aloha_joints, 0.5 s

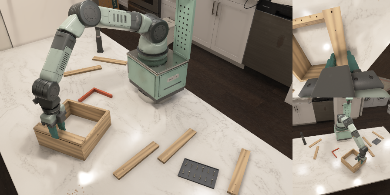R joints 4 62 25 75 -30 50 -92, 581 70 112, 0 -1 -100, 86 51 -1, 37. Camera 762 914 913, -48 -62 -62, -79 61 0
[0.069, 1.081, 0.432, 1.312, -0.523, 0.868, -1.600, 0.40]

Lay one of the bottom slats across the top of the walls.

[0.065, 1.094, 0.427, 1.308, -0.527, 0.859, -1.596, 0.00]
